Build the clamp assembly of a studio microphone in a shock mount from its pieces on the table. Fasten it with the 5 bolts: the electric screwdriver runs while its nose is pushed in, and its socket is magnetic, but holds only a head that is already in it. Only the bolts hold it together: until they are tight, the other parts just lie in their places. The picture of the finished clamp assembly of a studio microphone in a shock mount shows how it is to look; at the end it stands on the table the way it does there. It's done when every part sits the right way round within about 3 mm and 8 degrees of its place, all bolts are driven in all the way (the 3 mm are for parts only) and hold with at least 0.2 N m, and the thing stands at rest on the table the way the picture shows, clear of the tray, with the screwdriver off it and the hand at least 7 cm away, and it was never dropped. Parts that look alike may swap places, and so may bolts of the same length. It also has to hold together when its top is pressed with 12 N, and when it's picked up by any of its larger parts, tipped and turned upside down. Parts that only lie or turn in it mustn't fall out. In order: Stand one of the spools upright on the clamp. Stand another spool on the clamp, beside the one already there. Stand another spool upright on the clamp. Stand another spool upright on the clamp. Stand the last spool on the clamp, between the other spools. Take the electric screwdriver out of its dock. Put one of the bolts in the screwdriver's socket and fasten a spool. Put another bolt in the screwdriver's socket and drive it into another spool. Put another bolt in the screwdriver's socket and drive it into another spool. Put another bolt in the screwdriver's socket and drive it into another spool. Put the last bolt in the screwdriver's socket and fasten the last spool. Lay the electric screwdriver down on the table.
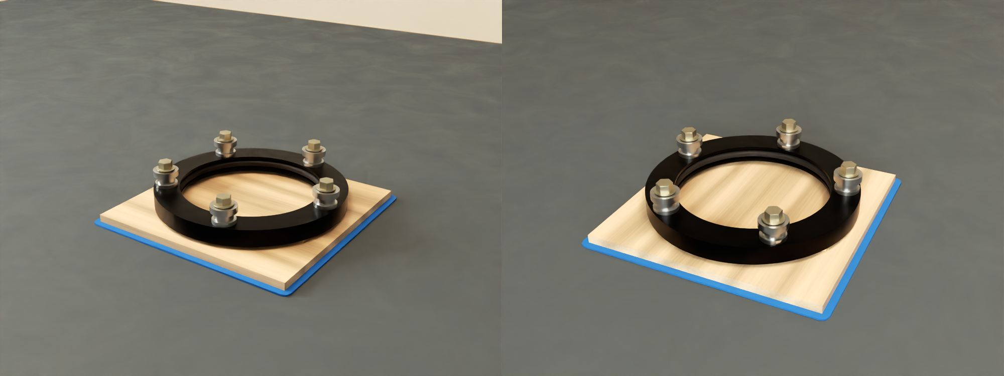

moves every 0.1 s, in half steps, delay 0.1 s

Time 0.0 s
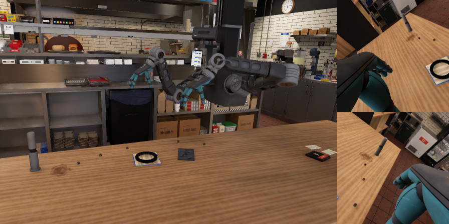C516 R460564616500600500408500461096t515488623i521606624m504606625r487607622e512586674 L532568537500600500592500539096t515512623i521394624m504394625r487393622e644533547

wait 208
Li499500500m500504500
Li498500500m500524497r500516501
Li496500500m501550480r500543492
Li495500500m502554456r502562465
Lm502533457r503547448
Lm501512475
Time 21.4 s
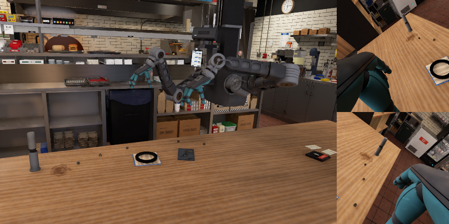C516 R460564616500600500408500461096t515488623i521606624m504606625r487607622e512586674 L532568537500600500592500539074t515512623i516395624m505451593r489451600e644533547

Lr501503481
Lm500501495r500501494
Lr500499496
hold
Lr500499498
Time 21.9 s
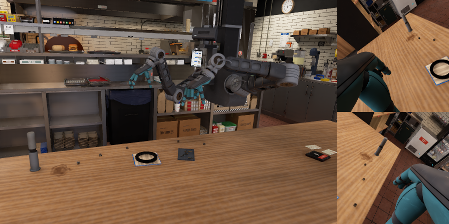C516 R460564616500600500408500461096t515488623i521606624m504606625r487607622e512586674 L532568537500600500592500539071t515512623i515396624m506456575r490461568e644533547

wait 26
Lt500499500i500501500
L504502505500502500500t500488501i500512501
L510504511500506500500t500486501i500512500
L519512522502516499500t500487499i500509499
L530520534504524498500t500489493i500510488
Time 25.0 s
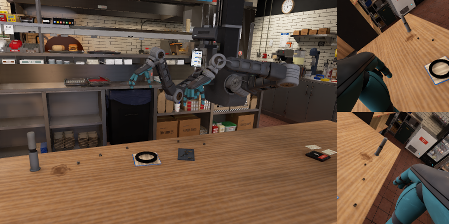C516 R460564616500600500408500461096t515488623i521606624m504606625r487607622e512586674 L533569538500600500593500537055t515502624i515408626m506456574r490460566e646533547

L535524545503528496500t500487485i500512483
L536528551505532496500t501490485i501510485
L532532553505536496500t501489489i501509492
L527534551505536497500t501489495i501510498
L523536551505536497500t501490498i501505499
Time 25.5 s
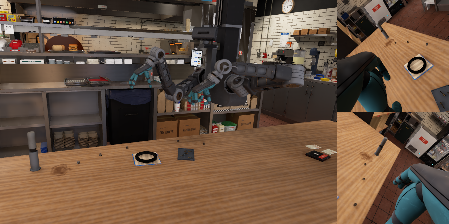C516 R460564616500600500408500461096t515488623i521606624m504606625r487607622e512586674 L542576550503600503599497510028t516484608i516424608m506456574r490460566e654535552

L517536554505536496500t500498499i500505500
L513538554505536496500t500501500i500502500
L509540551505536496500t500501500
L508542549505534497500t500497500i500501500
L508540547505534497500t500499499i500503499m500500499
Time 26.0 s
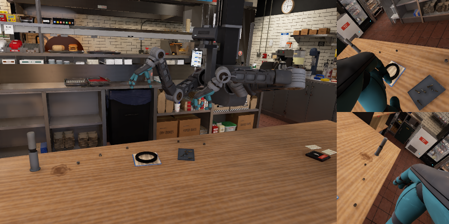C516 R460564616500600500408500461096t515488623i521606624m504606625r487607622e512586674 L546586565507600505597494476018t517477606i517432607m506456574r490460566e655538551

L505540551505536496500t500495499i501507498m500500497r500500497
L503540552505536496500t501491497i502510496m500500497
L501538553505536497500t501492498i501507497m500500497r500500497
L503538552505536497500t500503501i499494502m500500502r500500502
L500538551503534496500m500500502
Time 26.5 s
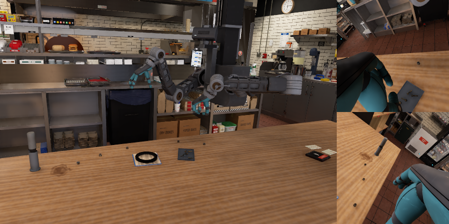C516 R460564616500600500408500461096t515488623i521606624m504606625r487607622e512586674 L548597579512599506583493445004t518468604i519441604m506456571r490460563e649545546

L496538551503534496500m500500502
L490540552505536497500t500502501m500500502r500500501
L486542549505536497500
L483542548503536496500m500500501
L483542548503534496500
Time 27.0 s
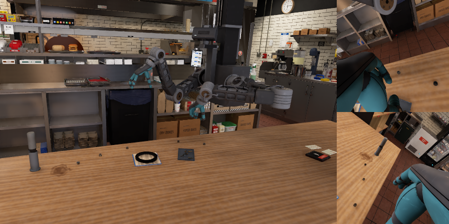C516 R460564616500600500408500461096t515488623i521606624m504606625r487607622e512586674 L547608592517598505560494420014t517474606i517432607m506457574r490460566e635561539

L482544549505534497500
L482544549505536497500
L479542548503536496500
L477540549503536496500
L474542548504536498500
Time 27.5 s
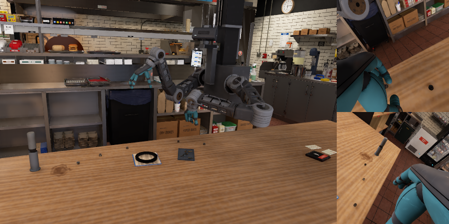C516 R460564616500600501408500461096t515488623i521606624m504606625r487607622e512586674 L541621607522598502526496404014t517474606i517432607m506457574r490460566e609586540

L474548548504534498500
L469550546504534498500
L464550544505536497500
L458548542505536497500
L457548543504536498500
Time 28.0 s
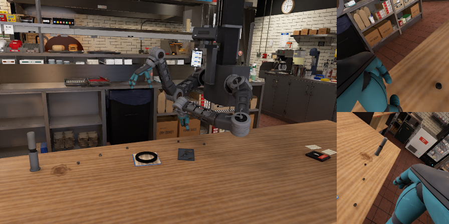C516 R461564616500600501408500461096t515488623i521606624m504606625r487607622e512586674 L534633618524597499496500400014t517474606i517432607m506457574r490460566e592598548

L457548541504532498500
L456544537504530498500
L463536529502524499500
L475524521500516500500
L488514512500508500500
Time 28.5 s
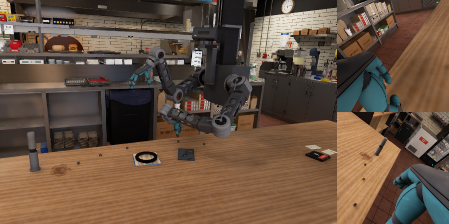C516 R460564616500600501408500461096t515488623i521606624m504606625r487607622e512586674 L522645629526597495467503406014t517474606i517432607m506457574r490460566e573605562

hold
hold
hold
hold
hold
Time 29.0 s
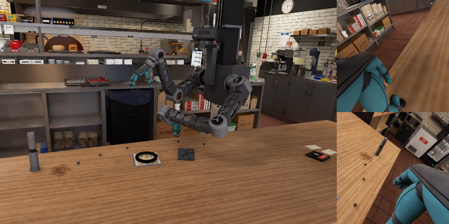C516 R460564616500600500408500461096t515488623i521606624m504606625r487607622e512586674 L521647630525597494464503407014t517474606i517432607m506457574r490460566e571606564

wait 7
L498500501
hold
L500500500
L501502497
L501504497
L499506498
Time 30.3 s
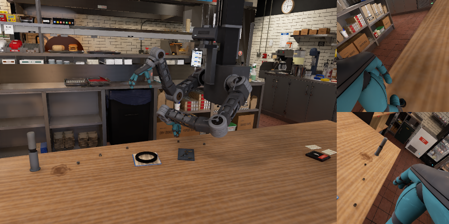C516 R460564616500600500408500461096t515488623i521606624m504606625r487607622e512586674 L521647630525597494464503407014t517474606i517432607m506457574r490460566e571606564

L499508498
L500510496
L502512495
L500510496
L498510496
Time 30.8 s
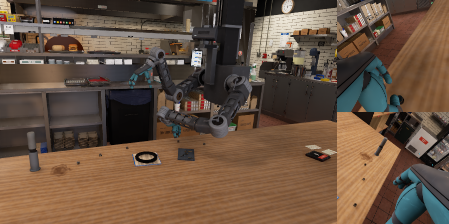C516 R460564616500600500408500461096t515488623i521606624m504606625r487607622e512586674 L521649629525596494464503407014t517474606i517432607m506457574r490460566e571606564

L499510498
L501510497
L501510497
L500510496
L500510496
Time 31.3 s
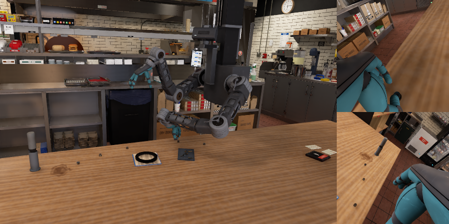C516 R460564616500600500408500461096t515488623i521606624m504606625r487607622e512586674 L521652628525597494464503407014t517474606i517432607m506457574r490460566e572607564

L501510497e498496496
L499510498
L499510498
L500510500
L500510500
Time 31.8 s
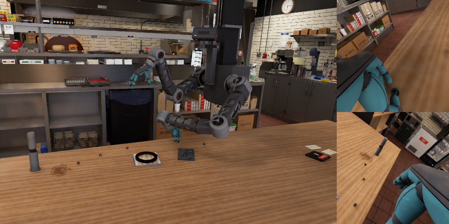C516 R460564616500600500408500461096t515488623i521606624m504606625r487607622e512586674 L521655627525597494464503407014t517474606i517432607m506457574r490460566e572607564

L500510500
L500510500
L498508501
L498506501
L500506500
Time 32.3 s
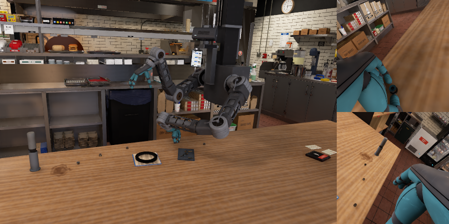C516 R460564616500600500408500461096t515488623i521606624m504606625r487607622e512586674 L521657628525596494464503407014t517474606i517432607m506457574r490460566e572608564

L502506499
L500506500
L500500500
hold
hold
hold
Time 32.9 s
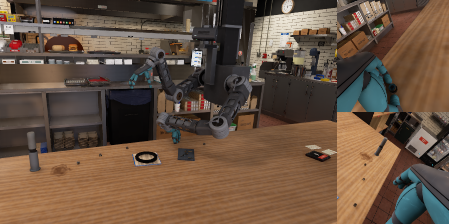C516 R460564616500600500408500461096t515488623i521606624m504606625r487607622e512586674 L521658628525597494464503407014t517474606i517432607m506457574r490460566e572608565

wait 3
Lt500495500i500505500
hold
Li501505500
Lt500498500i501505500
Li501505500
Lt500498500i500505500
